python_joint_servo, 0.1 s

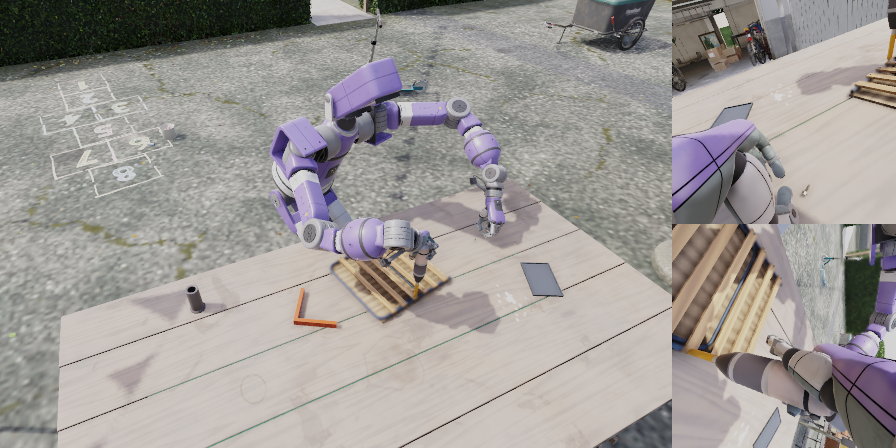R joints 93 29 -24 72 88 -97 -127, 641 -151 190, 65 42 -64, -68 70 -23, 0, tips 71 93 79, 21 34 81, 5 36 72, -12 43 47. L joints 129 54 -123 82 -49 30 159, 593 229 28, -15 -27 -95, -88 47 0, 4, tips 18 -33 106, 18 -61 108, 6 -44 75, -10 -40 66. Torso joints 324. Base. Camera 1062 -961 1063, -55 53 -64, 70 72 -1
right.servo_j([1.632, 0.507, -0.410, 1.263, 1.536, -1.688, -2.219])
right.gripper.move(0.000)
right.move_thumb(0.071, 0.093, 0.079)
right.move_index(0.021, 0.034, 0.081)
right.move_middle(0.005, 0.036, 0.072)
right.move_ring(-0.012, 0.043, 0.047)
left.servo_j([2.258, 0.935, -2.138, 1.430, -0.847, 0.521, 2.777])
left.gripper.move(0.004)
left.move_thumb(0.018, -0.033, 0.106)
left.move_index(0.018, -0.061, 0.108)
left.move_middle(0.006, -0.044, 0.075)
left.move_ring(-0.010, -0.040, 0.066)
torso.move(0.324)
base.move(0.000, 0.000, 0.000)

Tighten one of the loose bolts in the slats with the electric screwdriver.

right.servo_j([1.635, 0.505, -0.414, 1.262, 1.535, -1.692, -2.214])
right.move_thumb(0.065, 0.095, 0.081)
right.move_index(0.021, 0.033, 0.075)
right.move_middle(0.005, 0.038, 0.065)
right.move_ring(-0.013, 0.045, 0.046)
left.servo_j([2.258, 0.936, -2.139, 1.432, -0.847, 0.520, 2.777])
